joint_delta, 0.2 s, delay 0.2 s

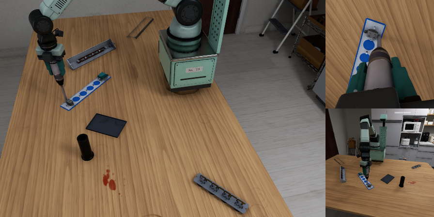R joints 3 52 16 80 -17 51 -57, 571 33 177, -1 -1 -100, 97 -26 0, 37. Camera 345 1025 859, -17 -70 -70, -98 22 2

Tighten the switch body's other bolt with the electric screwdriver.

R501502500506500487501489
